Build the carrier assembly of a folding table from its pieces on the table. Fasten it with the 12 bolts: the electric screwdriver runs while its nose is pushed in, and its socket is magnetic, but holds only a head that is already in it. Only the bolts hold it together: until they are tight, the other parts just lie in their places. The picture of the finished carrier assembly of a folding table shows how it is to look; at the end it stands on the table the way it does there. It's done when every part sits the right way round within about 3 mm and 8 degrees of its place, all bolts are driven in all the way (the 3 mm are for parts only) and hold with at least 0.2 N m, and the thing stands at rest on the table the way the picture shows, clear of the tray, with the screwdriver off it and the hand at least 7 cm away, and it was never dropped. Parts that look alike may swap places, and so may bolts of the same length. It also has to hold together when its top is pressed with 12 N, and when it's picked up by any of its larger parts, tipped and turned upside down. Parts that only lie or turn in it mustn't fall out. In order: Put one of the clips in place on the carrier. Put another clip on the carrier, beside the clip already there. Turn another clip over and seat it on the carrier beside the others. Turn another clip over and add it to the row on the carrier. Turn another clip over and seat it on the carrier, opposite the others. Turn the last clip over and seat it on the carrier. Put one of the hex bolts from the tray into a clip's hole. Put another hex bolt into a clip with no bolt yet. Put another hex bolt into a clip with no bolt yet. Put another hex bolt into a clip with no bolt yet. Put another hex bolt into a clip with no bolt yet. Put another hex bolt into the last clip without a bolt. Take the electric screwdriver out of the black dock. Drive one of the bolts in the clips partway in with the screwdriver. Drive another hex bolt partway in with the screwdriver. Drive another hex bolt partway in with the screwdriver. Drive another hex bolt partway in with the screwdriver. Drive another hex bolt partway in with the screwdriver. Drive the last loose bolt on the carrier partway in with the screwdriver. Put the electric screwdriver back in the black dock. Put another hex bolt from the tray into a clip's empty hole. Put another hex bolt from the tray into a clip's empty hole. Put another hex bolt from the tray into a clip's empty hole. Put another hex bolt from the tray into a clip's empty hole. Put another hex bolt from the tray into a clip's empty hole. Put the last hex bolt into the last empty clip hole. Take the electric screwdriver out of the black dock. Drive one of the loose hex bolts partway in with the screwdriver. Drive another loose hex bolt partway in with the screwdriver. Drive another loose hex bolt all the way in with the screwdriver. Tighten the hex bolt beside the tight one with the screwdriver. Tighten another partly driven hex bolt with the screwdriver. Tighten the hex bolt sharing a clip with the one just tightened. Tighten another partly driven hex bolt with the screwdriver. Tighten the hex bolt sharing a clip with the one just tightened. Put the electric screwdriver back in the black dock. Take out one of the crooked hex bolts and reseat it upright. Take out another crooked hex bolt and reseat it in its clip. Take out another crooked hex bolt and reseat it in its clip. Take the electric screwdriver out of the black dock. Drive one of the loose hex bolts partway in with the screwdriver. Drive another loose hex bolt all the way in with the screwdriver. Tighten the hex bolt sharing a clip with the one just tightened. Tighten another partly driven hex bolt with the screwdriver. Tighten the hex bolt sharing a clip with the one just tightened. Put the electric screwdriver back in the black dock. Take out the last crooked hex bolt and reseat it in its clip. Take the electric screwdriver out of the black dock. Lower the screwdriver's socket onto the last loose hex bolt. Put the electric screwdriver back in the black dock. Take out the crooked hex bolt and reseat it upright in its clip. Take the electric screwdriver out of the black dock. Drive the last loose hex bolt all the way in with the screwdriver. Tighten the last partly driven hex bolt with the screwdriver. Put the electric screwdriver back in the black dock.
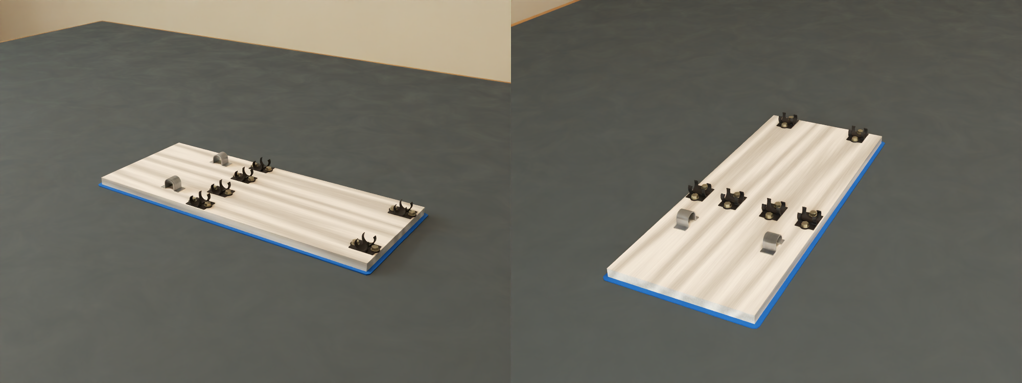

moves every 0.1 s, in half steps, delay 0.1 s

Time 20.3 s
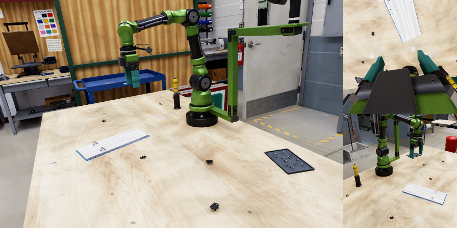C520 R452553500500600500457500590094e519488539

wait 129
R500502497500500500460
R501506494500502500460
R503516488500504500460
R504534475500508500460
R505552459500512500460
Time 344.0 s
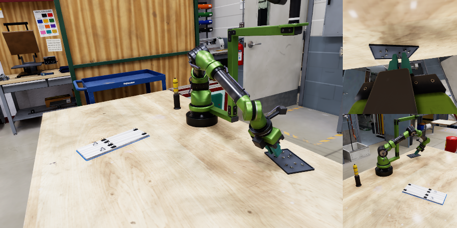C520 R583610433549582529450500586013e522526477

R502516499
R500510500
hold
R500502500
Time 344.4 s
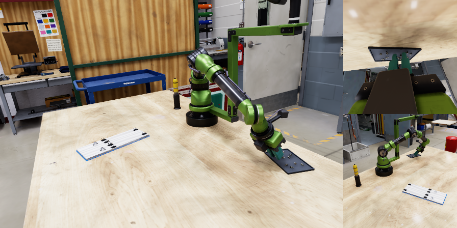C520 R583612433550582529450500587013e522528476

hold
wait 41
R503500500500498500500
R504500502500496500500
R506500501500496500500
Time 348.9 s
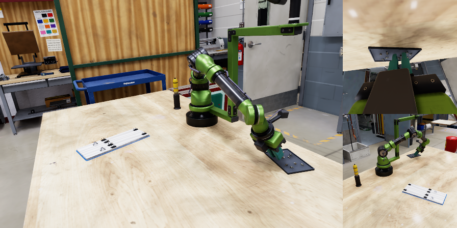C520 R584612433549582530449500586013e522528476

R506500501500496500500
hold
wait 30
R501500502502500499500
R502500503504500492500
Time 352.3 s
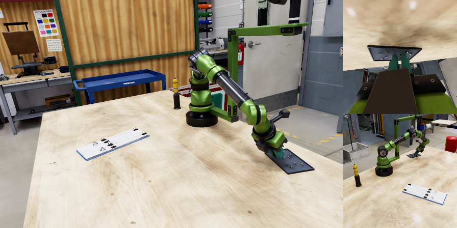C520 R584612433549582530447500585013e523529476

R505500504508500487500
R509500506512500482500
R512498506515500477500
R513500508517500473500
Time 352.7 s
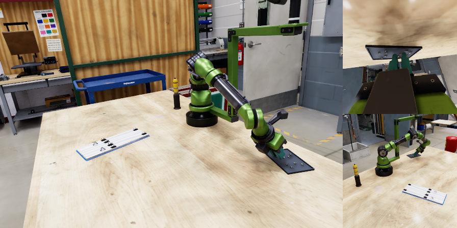C520 R586612434557574536447500585013e519534473

R514498509518498470500
R514500509518498470500
R513500508518500470500
R513500508519500472500
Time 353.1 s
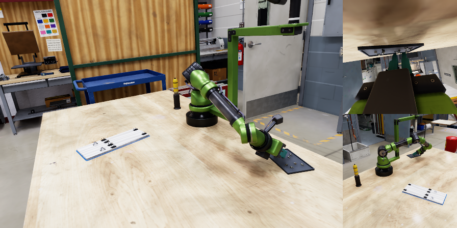C520 R589612436571555545446500584013e515545470

R513498508518500474500
R509500506513500481500
R505502504509500486500
R504504502506500491500
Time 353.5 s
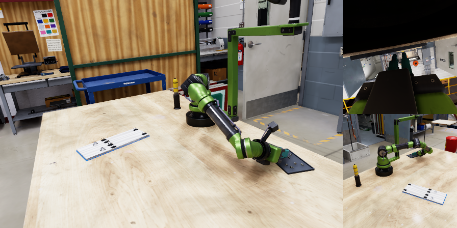C520 R591612438578537550446500584013e514554469

R501506502
R501506502
R500510500
R500508500
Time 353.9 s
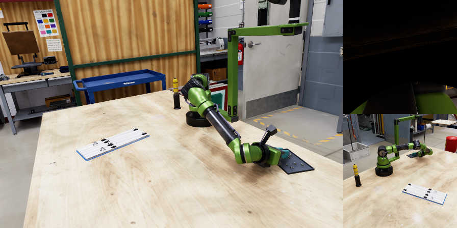C520 R592613438579533551446500584013e514556469

R500506500
hold
hold
hold
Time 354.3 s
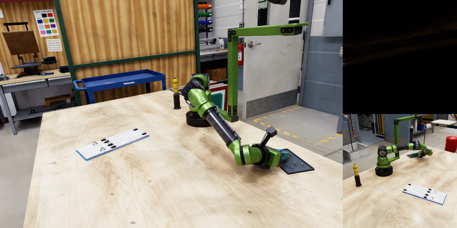C520 R592614438579534551446500584013e514557468

hold
hold
Re523480498
hold
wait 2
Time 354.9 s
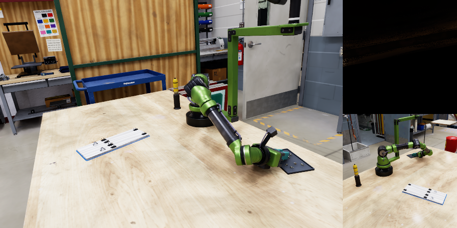C520 R592614438579534551446500584013e517554468

hold
hold
hold
hold
hold
R500500500500500500487
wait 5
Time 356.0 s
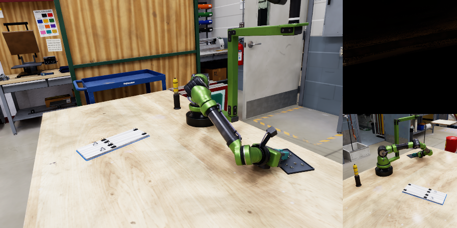C520 R592614438579534551446499584006e517554468

hold
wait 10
R500494500
R500488500
R498474501
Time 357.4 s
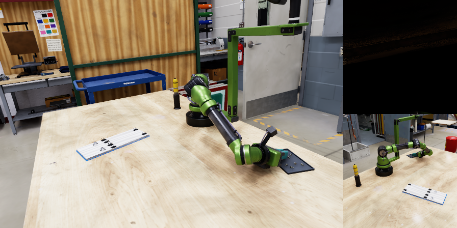C520 R592613438579534551446499584006e517553468

R494464499
R479470498497500502500
R458484496495498506500
R431494493493498510500
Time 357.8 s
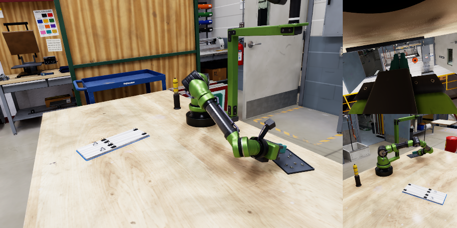C520 R587608437579536550446500584006e514547470

R410498491492498513500
R399498489490498517500
R394498490490498517500
R394498493490496517500
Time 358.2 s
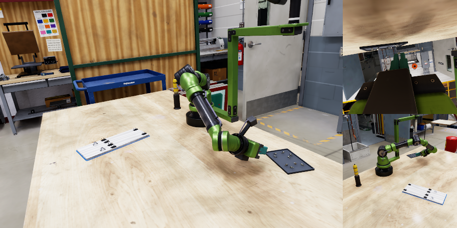C520 R566607435573548548445500584006e507541474

R393500496488496518500
R396500499488498518500
R396500499490498517500
R397500501490498517500
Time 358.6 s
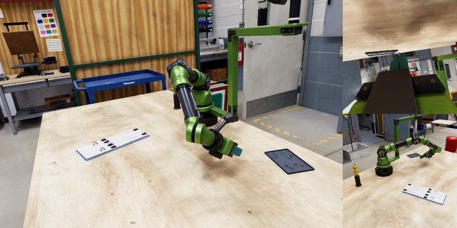C520 R543607435566561544444500583006e501536478

R398498502488498518500
R397498508487496517500
R399500511489496515500
R400502515490498517500
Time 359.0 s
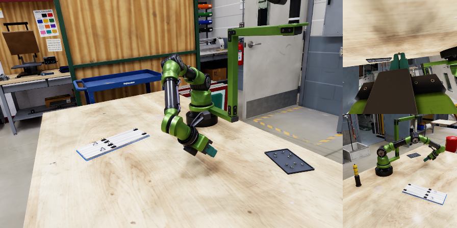C520 R521607436557572540443500582006e495531483

R401502520488498518500
R403500523488498518500
R404500525487498517500
R404500528489498515500
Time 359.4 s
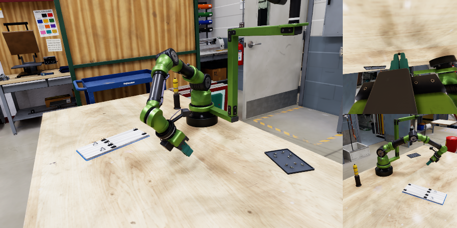C520 R501607441547582533442500581006e490526490

R403500530490498517500
R405500536490498517500e477476539
R406500541488498518500
R408500544487498517500
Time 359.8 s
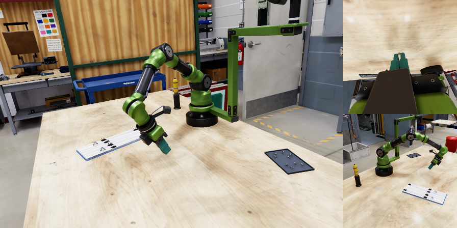C520 R480607448535590527441500580006e486521498

R408502547487496517500
R408500550487498517500
R410500553489498515500
R409500556489498515500
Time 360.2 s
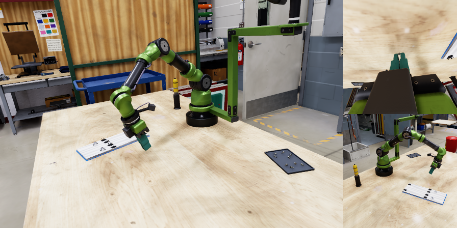C520 R460607459524595519439500579006e482516507

R412500559488498518500
R411500562487498517500
R414502565487498517500
R413502568487498517500
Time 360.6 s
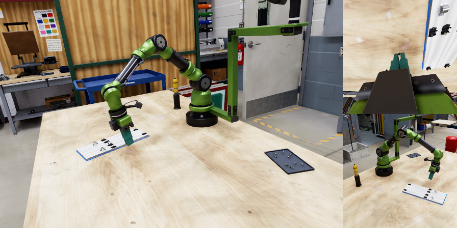C520 R441607472512599510438500579006e479512517

R414500569487498517500
R414500569489498515500e483496552
R416498568489498515500
R426498561491498514500
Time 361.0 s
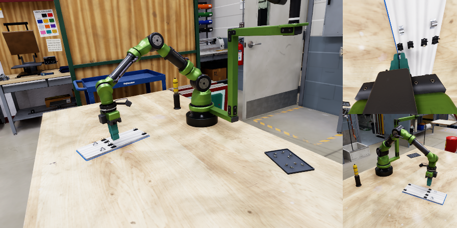C520 R423607487501600501437500578006e476511528

R439500549491498511500
R459508532494500509500
R478516518496500505500
R493518507
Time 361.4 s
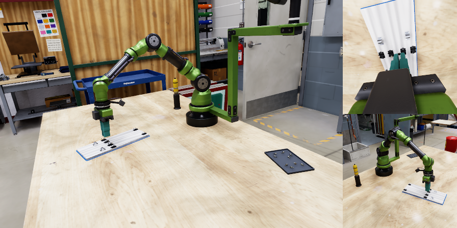C520 R413609495494600496436499577006e474512533

R498514501
R500508500
hold
hold
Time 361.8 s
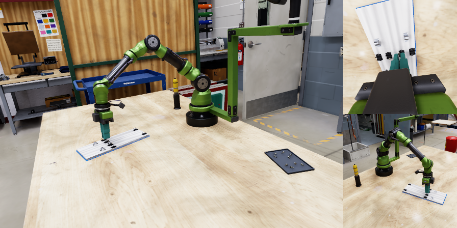C520 R413611495494600496436499577006e473513533

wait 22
R500500503
R498502514
R496502525
R495502534
R494504539
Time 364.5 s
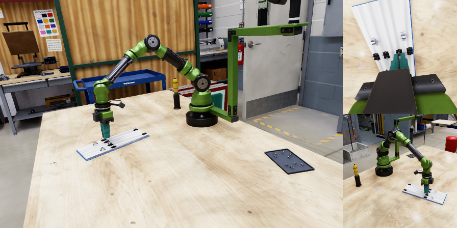C520 R413611499494600496436499577006e473512535

R495504534
R494504526
R497504517
R499508508
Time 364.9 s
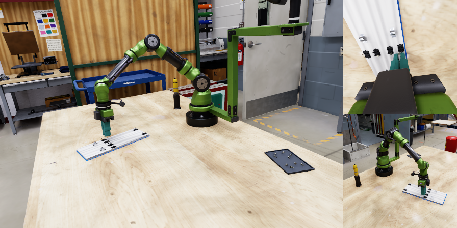C520 R411612505494600496436499577006e473512538

R501510502
R502510499
R500508500
R500506500
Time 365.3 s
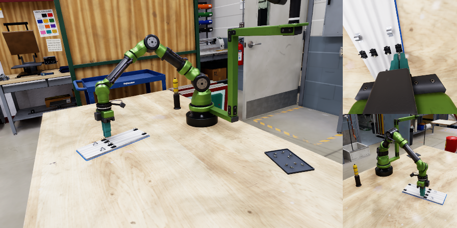C520 R412614506494600496436499577006e472513538

hold
R500502500
hold
hold
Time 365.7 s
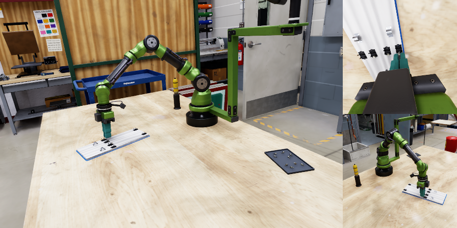C520 R412614506494600496436499577006e472513538

Re505496484
hold
hold
hold
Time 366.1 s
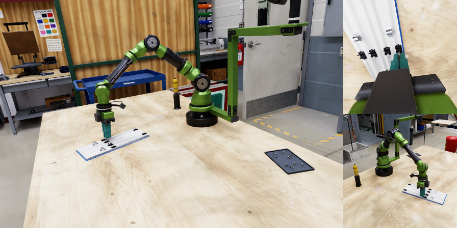C520 R411614506494600496436499577006e473513536

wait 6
R500500500500502500500
R500500500500504500500
R500502500500504500500
hold
R502504499
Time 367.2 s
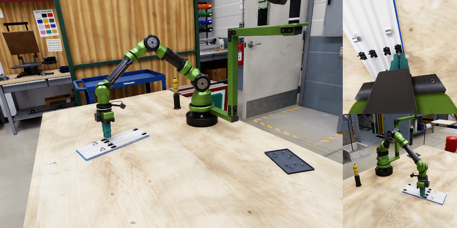C520 R411615506494600496438499579006e473513536

R500504500
R500504500
hold
hold
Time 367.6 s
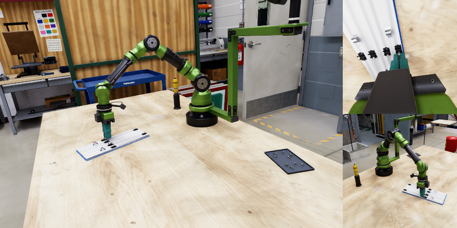C520 R412615506494600496438499579006e472513535

hold
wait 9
R500500500500502500500
hold
R500500500500504500500
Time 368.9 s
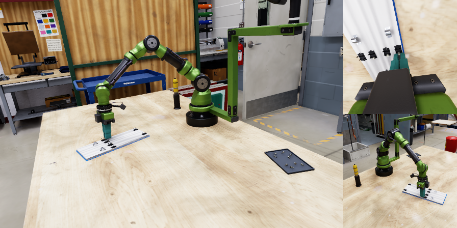C520 R412615506494600496439499579006e472513535

R500500500500504500500
R500500500500504500500
R500502500
R500504500
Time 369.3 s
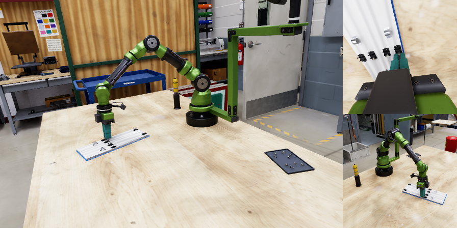C520 R412615506494600496441499581006e472513535

R500506500
hold
hold
R502502499
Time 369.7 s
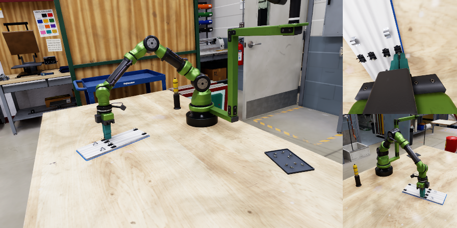C520 R411616506493600496441499581006e472513535

hold
hold
Re504500485
hold
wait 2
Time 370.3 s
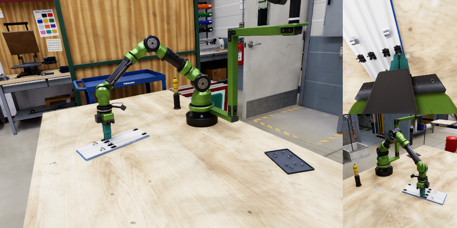C520 R411616506493600496441499581006e473513533

hold
R502504499
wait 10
R502502499499500498514
R502502499499500498507
hold
hold
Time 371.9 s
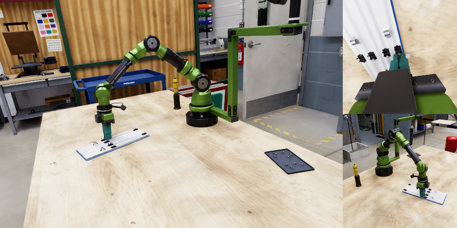C520 R412616506494600496441500581013e473513533

hold
R498498501
R498494501
R500488500
R501484502
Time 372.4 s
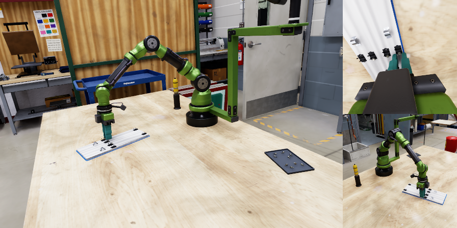C520 R412616506494600496441500581013e473513533

R501486502
R500490500
hold
R500498500
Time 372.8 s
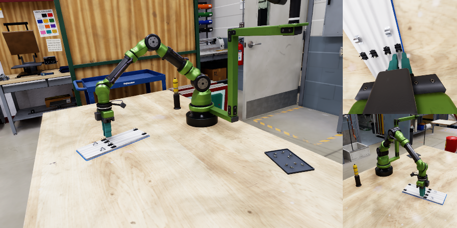C520 R412613506494600496441500581013e474511534

hold
hold
Re503498488
hold
hold
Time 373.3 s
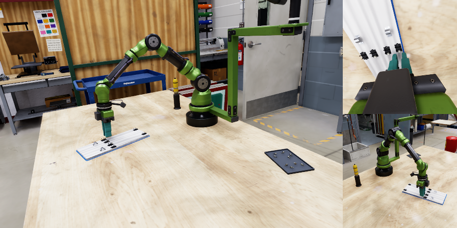C520 R412613506494600496441500581013e475511532

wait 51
R500498500
R500492500
R500482500
R500470497
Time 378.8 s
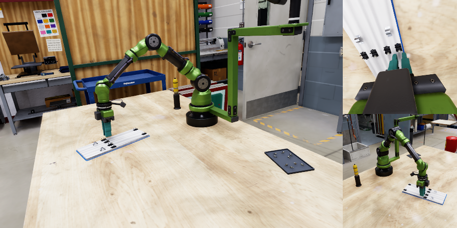C520 R412612506494600496441500581013e475510532

R506466491502500499500
R521474478503502498500
R536486461504506495500
R555496440504508495500
